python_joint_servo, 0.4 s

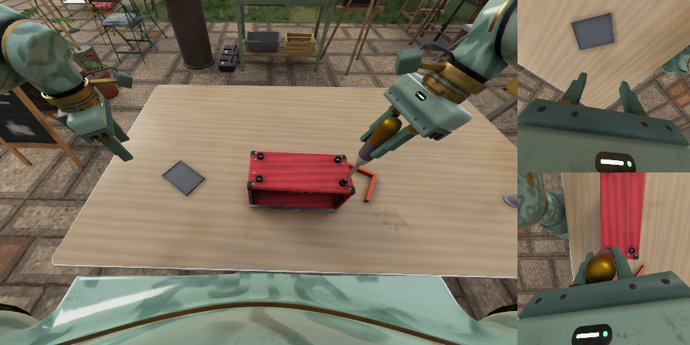R joints 86 67 -62 122 146 -112 -5, 382 -236 324, -5 34 -94, 99 16 0, 34. L joints 95 69 -81 116 -128 119 -53, 421 329 274, 0 0 -100, -87 -49 0, 60. Torso joints 329. Base. Head 0 57. Camera 139 0 592, 54 0 -84, 0 -100 0
right.servo_j([1.501, 1.164, -1.091, 2.137, 2.544, -1.952, -0.087])
right.gripper.move(0.034)
left.servo_j([1.660, 1.196, -1.415, 2.027, -2.232, 2.076, -0.931])
left.gripper.move(0.060)
torso.move(0.329)
base.move(0.000, 0.000, 0.000)
head.move(0.000, 0.996)

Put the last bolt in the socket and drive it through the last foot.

right.servo_j([1.462, 1.168, -1.090, 2.141, 2.501, -1.924, -0.117])
right.gripper.move(0.024)
